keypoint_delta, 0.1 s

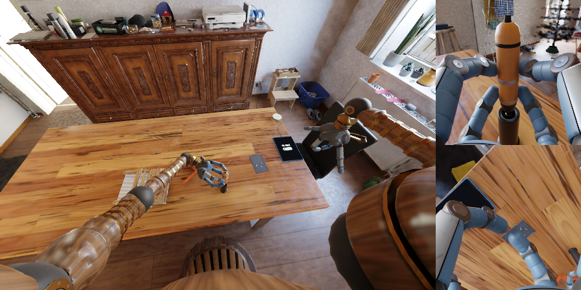R 552 673 491, 1 100 1, -97 1 -23, 9, tips 0 -15 163, 146 0 158, 0 14 163, -146 0 158. L 35 832 393, 85 -1 -52, -37 -71 -60, 40, tips 0 30 177, 30 -1 177, 1 -29 177, -29 1 177. Base. Camera 990, 0 79 61, 100 0 0

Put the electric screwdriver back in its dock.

R500500500504500501495500499t500500500i500500500m500500500r500500500 L501502501505511509493490490t502487494i480513490m487518490r516487492 B500500500
